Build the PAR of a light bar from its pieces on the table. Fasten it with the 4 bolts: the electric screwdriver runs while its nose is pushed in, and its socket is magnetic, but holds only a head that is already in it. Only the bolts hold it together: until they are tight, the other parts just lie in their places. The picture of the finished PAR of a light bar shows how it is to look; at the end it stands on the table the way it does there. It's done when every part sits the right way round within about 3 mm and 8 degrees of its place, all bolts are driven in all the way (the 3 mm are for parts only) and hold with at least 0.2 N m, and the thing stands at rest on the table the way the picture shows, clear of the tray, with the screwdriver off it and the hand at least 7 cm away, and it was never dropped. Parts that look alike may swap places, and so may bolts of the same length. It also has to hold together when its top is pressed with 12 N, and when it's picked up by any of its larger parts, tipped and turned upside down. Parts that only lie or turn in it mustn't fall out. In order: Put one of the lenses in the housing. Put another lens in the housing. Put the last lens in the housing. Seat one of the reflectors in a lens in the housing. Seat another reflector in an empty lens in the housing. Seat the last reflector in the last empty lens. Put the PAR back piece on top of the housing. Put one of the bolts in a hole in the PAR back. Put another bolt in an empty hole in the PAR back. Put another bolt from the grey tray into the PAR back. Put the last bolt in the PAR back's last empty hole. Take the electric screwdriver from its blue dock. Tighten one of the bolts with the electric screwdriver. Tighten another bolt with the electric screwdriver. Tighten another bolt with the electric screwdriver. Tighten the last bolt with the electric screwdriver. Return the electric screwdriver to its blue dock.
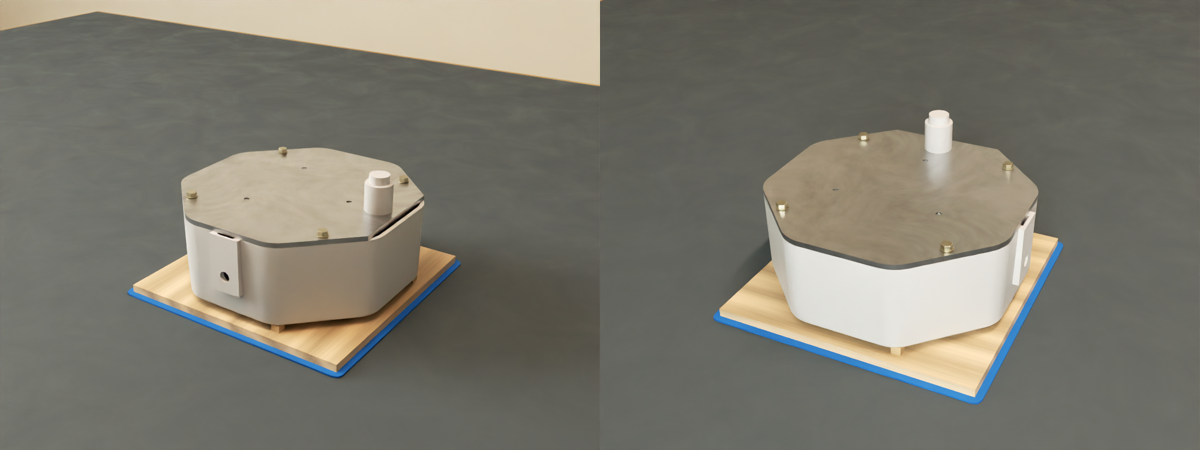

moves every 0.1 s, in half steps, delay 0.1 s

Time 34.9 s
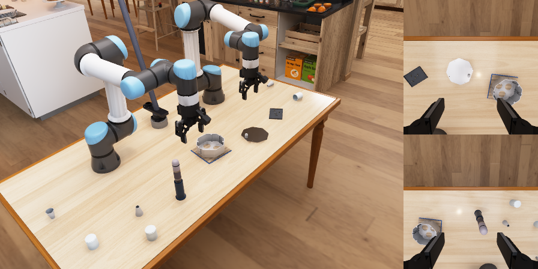C535 R476688514501600499431500428085 L544702614500600499431499428085

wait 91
R492500490503498502500 L508500510502504501500
R481502477506494506497 L519500526504510505500
R468508460508490510500 L533500541509518508500
R457512443512486515496 L545502556513526510496
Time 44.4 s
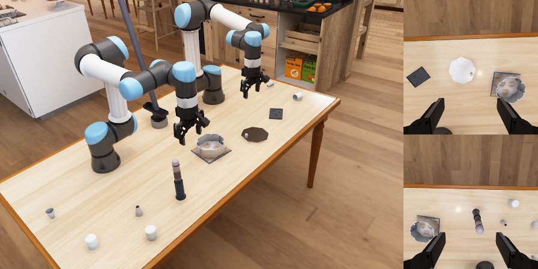C535 R472688509496600503434500425082 L548702619497600503425499433085

R447520433515484518500 L552504565514530511500
R442528430515482521497 L554504568515530509500
R441536431516482524500 L554506568516530508500
R441546431516480524496 L556510569518530509496
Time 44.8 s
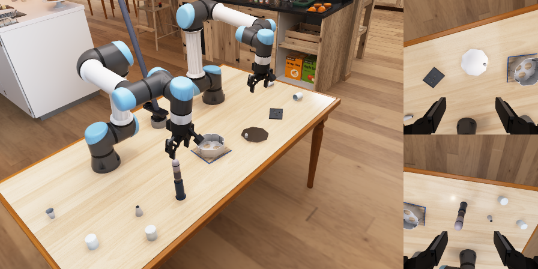C535 R462693496483598512443500418076 L558703632492599512414500450081

R445554436514480523500 L556510569519530507500
R451560442513482524497 L556510569520532505500
R455568444512480526500 L556512569520532505500
R459572449510480525497 L555514567520530505497
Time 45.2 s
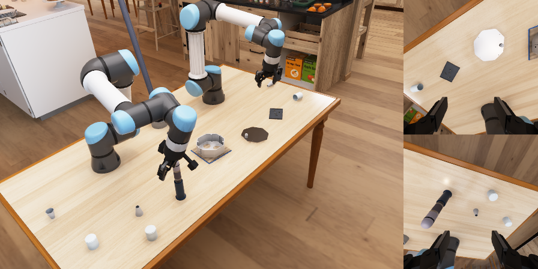C535 R449707480462590519457501409070 L572706650492595529403500474077

R463580454508480526500 L556518569520532503500
R467584459508480526500 L556522569521532501497
R471586463508480526500 L555524567522532499500
R474590470505482526500 L556526565520532498500
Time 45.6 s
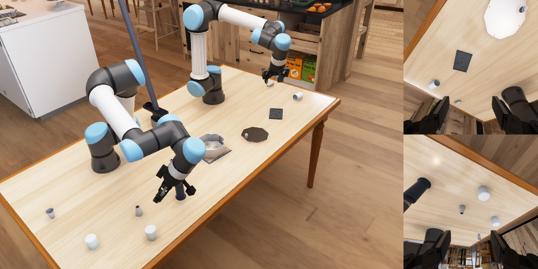C535 R441725471443580518471501404068 L584710665498590544400499498072

R478592475505480526500 L556526565519532495500
R483594478505480526503 L557526568519532495497
R489592484503480525500 L555528564519532495500
R493590489502480524494 L555534564520532494500
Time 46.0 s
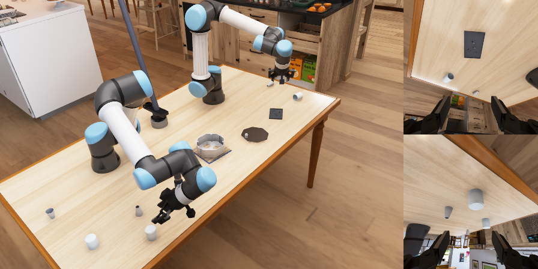C535 R437745466426567512485501401071 L597716680511583554402500521069

R495572492499484521500 L553538563520532491500
R496550495499490513500 L555542564518532490500
R499526497499494506500 L552546560518532490500
R500512500 L547552557517532487503
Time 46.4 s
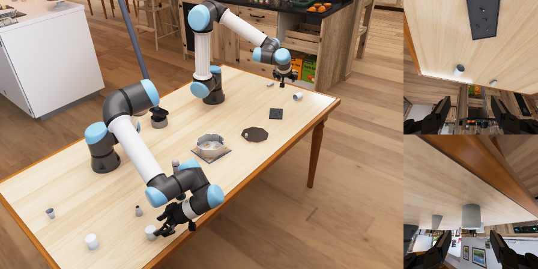C535 R436757464419558506493500400066 L608725693529574560410500543069

R502502501499498502500 L543558552517532487497
L539562547517532487500
L536568541516534486500
L535574538515534483500
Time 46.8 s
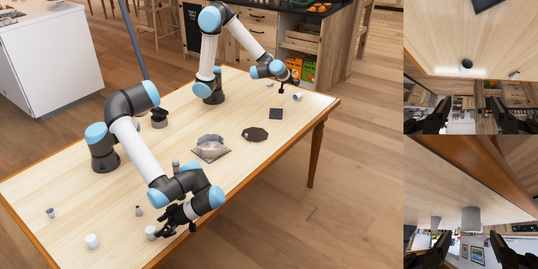C535 R436757464418557505493499400066 L616737703546566560421500561066

L531572533515532483500
L525576527515530483500
L519564519511526486500
L512552512507520488500
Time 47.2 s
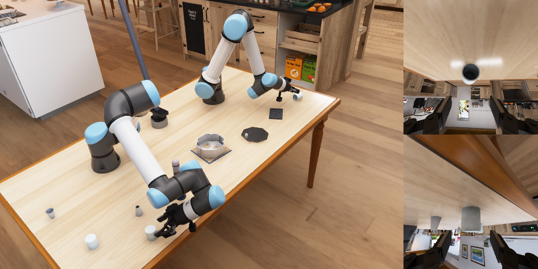C535 R436757464418557505494499400066 L623754710567554552439500579066

L506530506505512491500
L503512502503504495500
hold
hold
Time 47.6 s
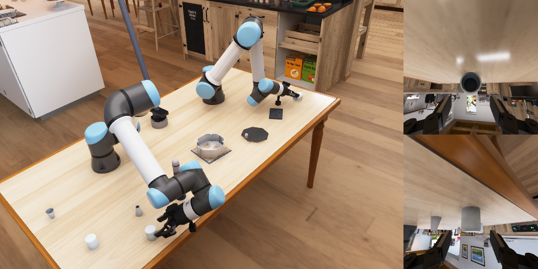C535 R436757464418557505493499400066 L624757711571550549443501582066

hold
hold
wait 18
R497500501
R493508500
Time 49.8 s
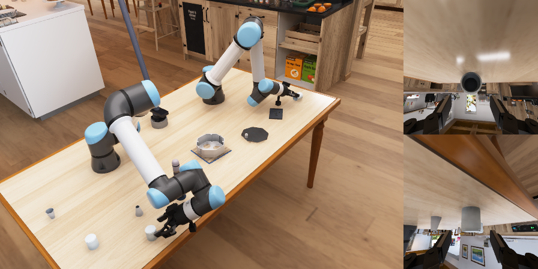C535 R436757464418557505493499400066 L624758711571550549443501582066

R486518501
R478526501
R474528500
R476526502
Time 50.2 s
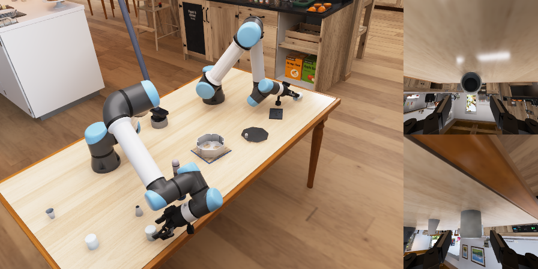C535 R432762465418557505493500400066 L624758711571550549443501582066

R480520502
R488512500
R497504501501500498464
hold
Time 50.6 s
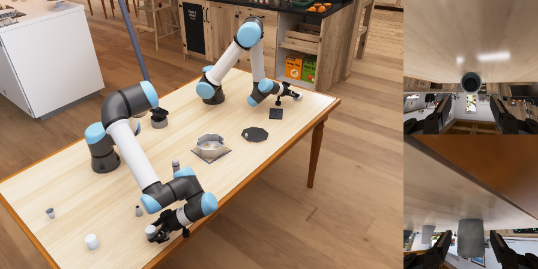C535 R429766465418557505493500400066 L624758711571550549443501582066

hold
R500500500
hold
hold
hold
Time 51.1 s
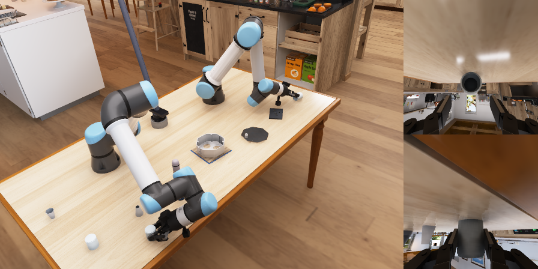C535 R429765465419558506493500400042 L624758711571550549443501582066

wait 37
R501492498498500499500
R504478498499500497500
R514458499498500492500
R529438499499500483500
R542424500498500476500
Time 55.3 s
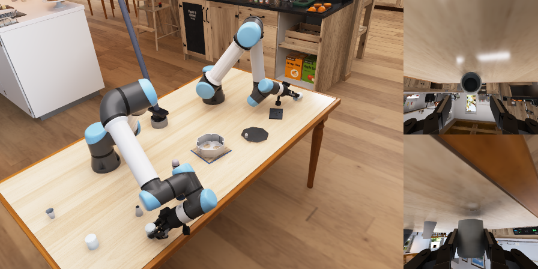C535 R431759465421561505494499400042 L624758711571550549443501582066

R552418506499500471500
R558420517498500468500
R561428523498502468500
R566434533498502468500
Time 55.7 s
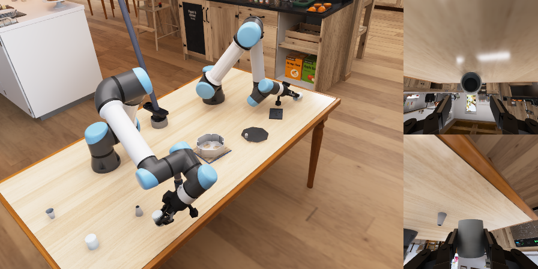C535 R441743466434575503494499400042 L624758711571550549443501582066

R567442541498500468500
R569448549498500468500
R569456559498502468500
R571464564498500468500
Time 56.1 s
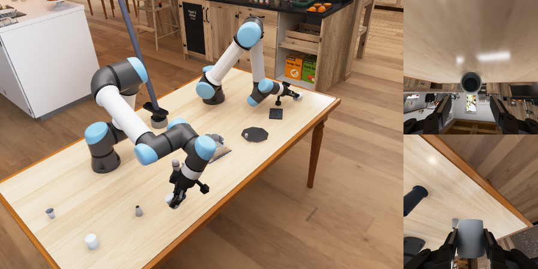C535 R458729477456590502493499400042 L624758711571550549443501582066

R569472568499500467500
R568482572499500467500
R569490579499500467500
R564502584498502468500
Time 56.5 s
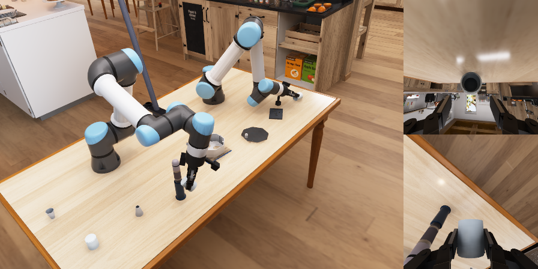C535 R473723493479598501494499400042 L624758711571550549443501582066

R558510585498502468500
R552518583498500468500
R547528585499500467500
R540538583499500467500
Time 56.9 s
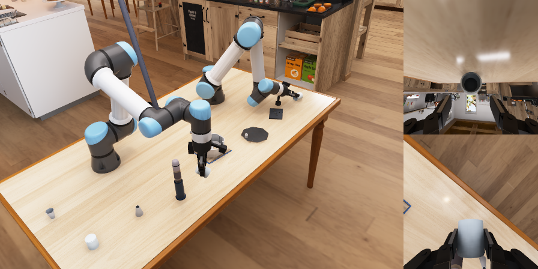C535 R486725511502600499493499400042 L624758711571550549443501582066

R536548583498500466500
R530558582497500467500
R522564579498500468500
R515572575499500467500
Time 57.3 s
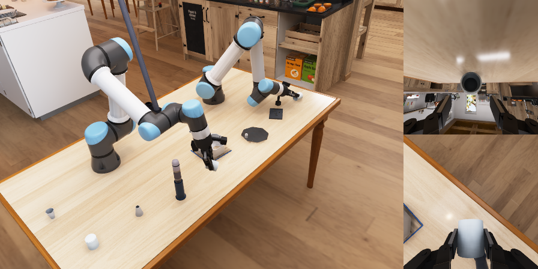C535 R493736529525597497493499400042 L624758711571550549443501582066

R508576568499500467500
R501582564498500468500
R493584554498502468500
R488578542499502471500
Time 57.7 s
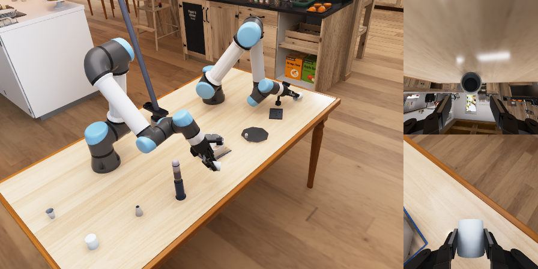C535 R495750542545589496493499400042 L624758711571550549443501582066

R486568531499500478500
R489552519499500486500
R493532507
R496518502
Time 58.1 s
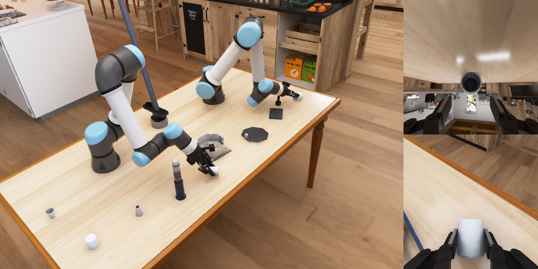C535 R493764549559581495492499400042 L624758711571550549443501582066

hold
R500504500499500502524
hold
hold
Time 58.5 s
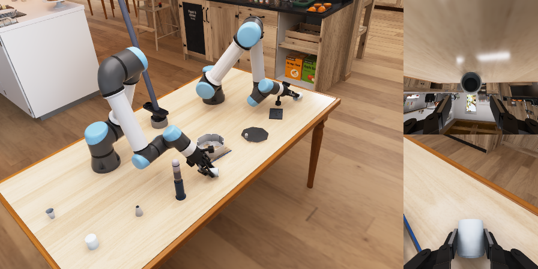C535 R492765549559580495492499400042 L624758711571550549443501582066

hold
R500500500501500503500
R500500500503500511500
R503500499502500520500
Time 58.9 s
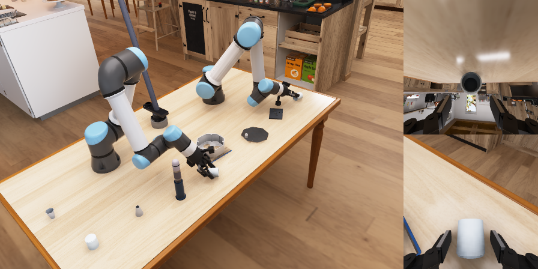C535 R492766549558581495492499400067 L624758711571550549443501582066

R504500500501500529500
R504500500502500534500
R504498500503500537500
R505496499503500537500
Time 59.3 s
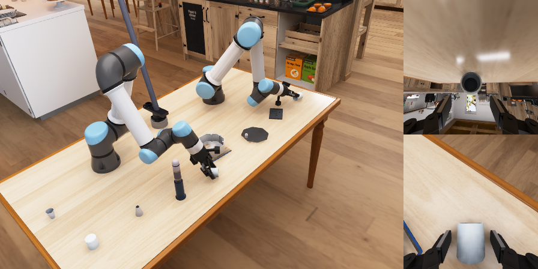C535 R493766549538592497493500400067 L624758711571550549443501582066

R505496499503500537500
R503496499502500539500
R504496500502500539500
R504498500503500537500
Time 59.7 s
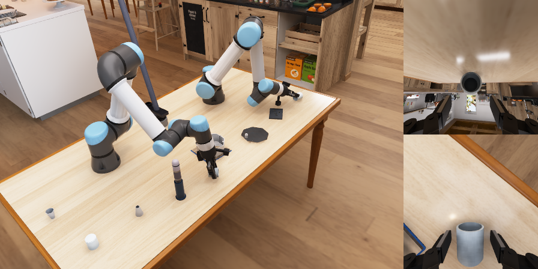C535 R494766549511599499493499400067 L624758711571550549443501582066

R504498500503500537500
R504498498503500537500
R505498499503500537500
R504498500503500537500
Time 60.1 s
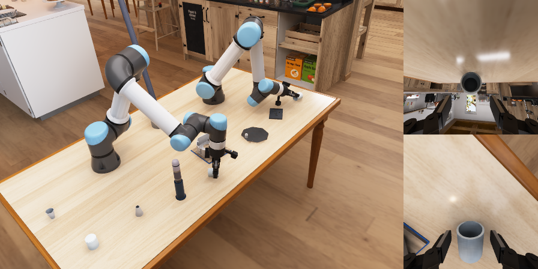C535 R496765549483599501493500400067 L624758711571550549443501582066

R504498500503500537500
R507498500503500537500
R507498500503500537500
R504498500503500537500
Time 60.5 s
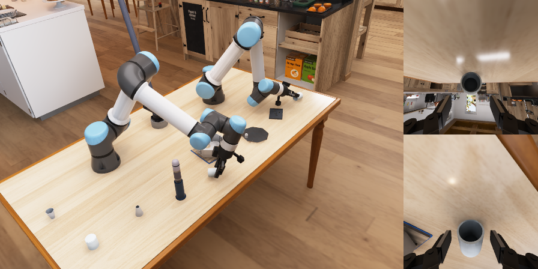C535 R497764549457590503493500400067 L624758711571550549443501582066

R504498500503500537500
R506498501504500540500
R505498499504500540500
R505498499503500537500
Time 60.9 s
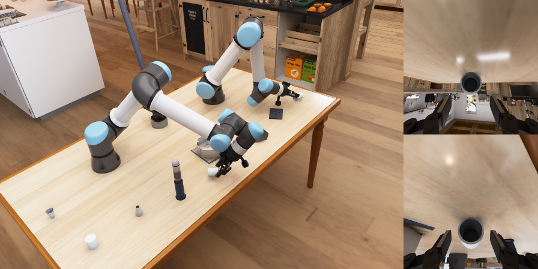C535 R498763549434575504493500400067 L624758711571550549443501582066

R505498499503500537500
R505500499504500535500
R504502500503500530500
R503502499502500520500
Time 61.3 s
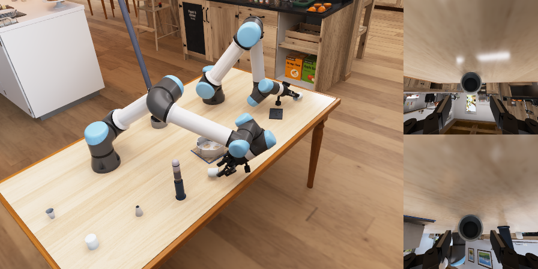C535 R499762549417556505494500400067 L624758711571550549443501582066

hold
R500502500
hold
hold
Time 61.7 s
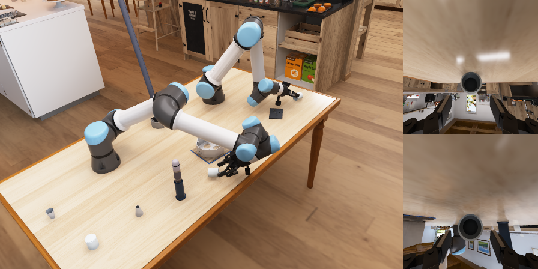C535 R499762549414551505494500400067 L624758711571550549443501582066

hold
hold
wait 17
R496504500
R491510499499500502500
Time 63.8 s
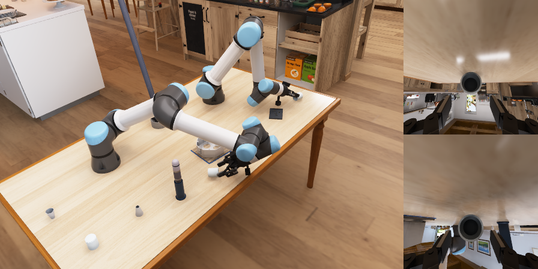C535 R499763549414551506494500400067 L624758711571550549443501582066

R490512501
R490512501
R495506501
R497502501500502500463
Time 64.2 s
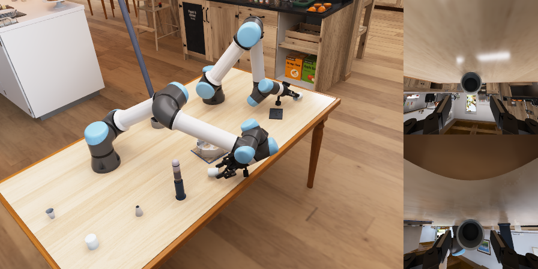C535 R497765549414550505494500400067 L624758711571550549443501582066

hold
R500500500500500500500
hold
hold
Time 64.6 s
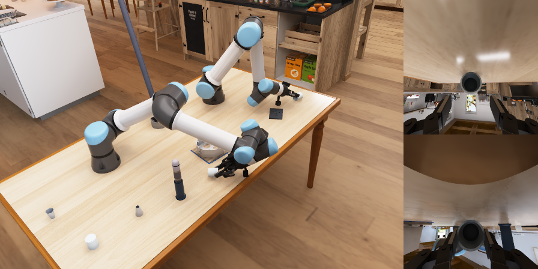C535 R497765549414550506493500400043 L624758711571550549443501582066

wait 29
R500496500
R500480500
R501462503499498495500
R502452508498498480500
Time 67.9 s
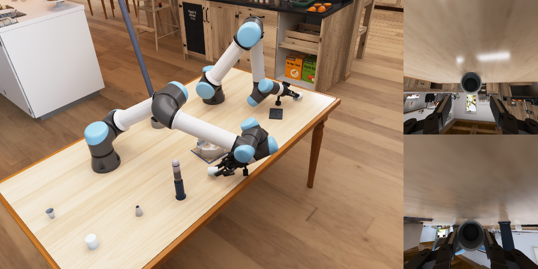C535 R497762549414550506493500400043 L624758711571550549443501582066

R503448511499496471500
R503448514498494466500
R500454519499494464500
R500456526500496462500
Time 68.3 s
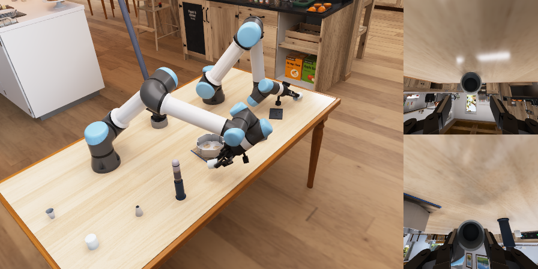C535 R497750552429570502497499400043 L624758711571550549443501582066

R499460532500496462500
R499464537500494462500
R500470542499496464500
R501472545499496464500
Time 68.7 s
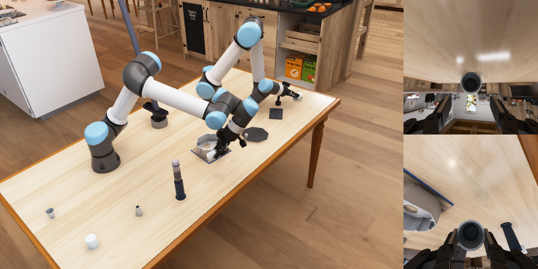C535 R497743559447585500500500400043 L624758711571550549443501582066

R501474548501494463500
R503478549501494463500
R504480551501496463500
R502486550501496463500
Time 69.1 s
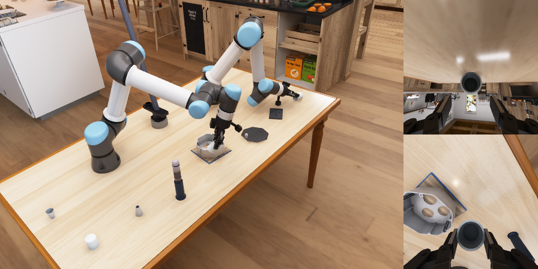C535 R497738570472596498504499400043 L624758711571550549443501582066

R502490550503496464500
R503496553503494464500
R500500554504494463500
R501504552504496463500
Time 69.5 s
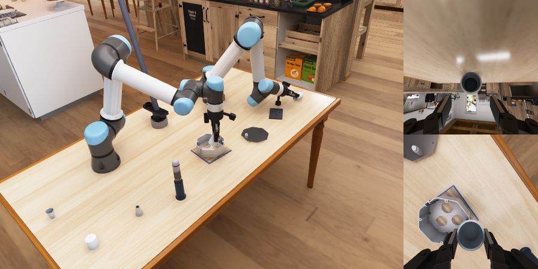C535 R498737581498600499508499400043 L624758711571550549443501582066

R503508553503496464500
R501512552503494464500
R501516548505494465500
R500526542505496465500
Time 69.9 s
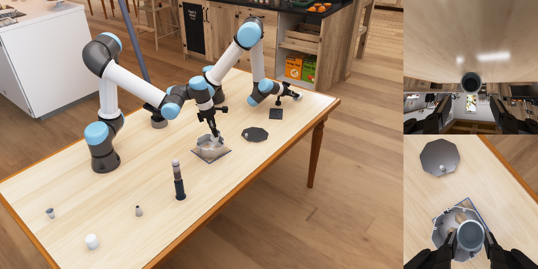C535 R498739594528596503513499401043 L624758711571550549443501582066

R500530535506496466500
R500528526505496473500
R500520516503498480500
R500510507
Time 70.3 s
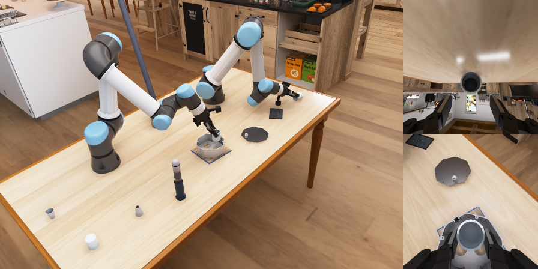C535 R498744600547588507515500401043 L624758711571550549443501582066

hold
R501502498
hold
hold
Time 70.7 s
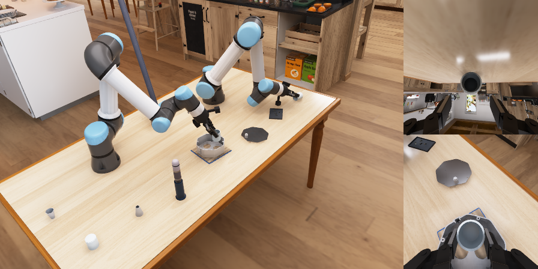C535 R498745600548588507515500401043 L624758711571550549443501582066

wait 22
R500504500
R498518499501498503500
R498532499
R498544499500500504500
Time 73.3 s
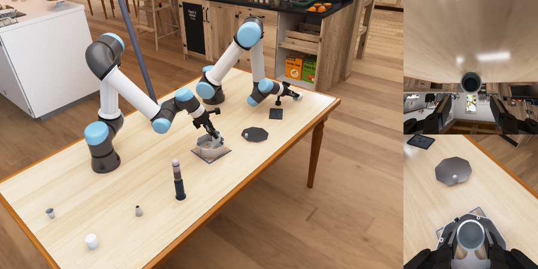C535 R498748600547588508516500401043 L624758711571550549443501582066

R498546499500500504500
R500540500
R500528500
R500516500
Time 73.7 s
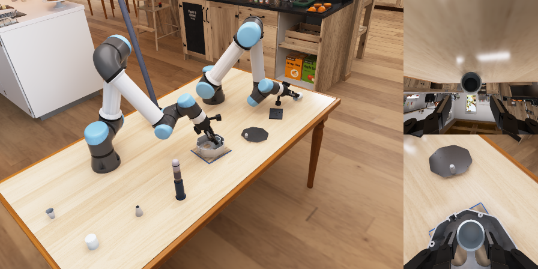C535 R498757600545589507516500401043 L624758711571550549443501582066

R500506500
R500504500
R500504500
hold
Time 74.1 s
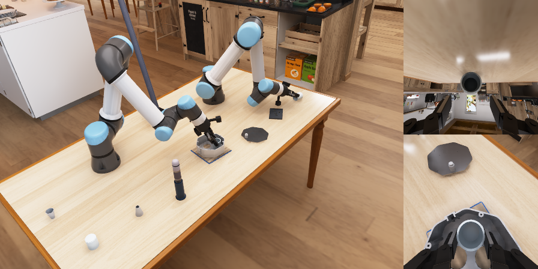C535 R498758600545589507516500401043 L624758711571550549443501582066

R500504500
R502504501
R502504501501500498500
R500504500502500497500
R500502500502500497500
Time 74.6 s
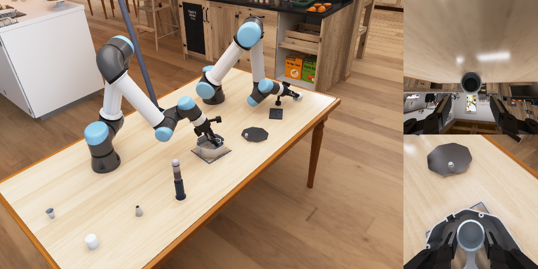C535 R498759600546588508516500401043 L624758711571550549443501582066

R500502500499500497500
R499502502
hold
hold
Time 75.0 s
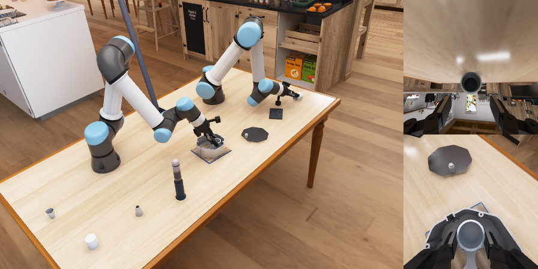C535 R498759600548588508516500401043 L624758711571550549443501582066

R500500500
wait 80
R500500500501500498514 L500502500
R500500500501500498507 L505508503
L511516509
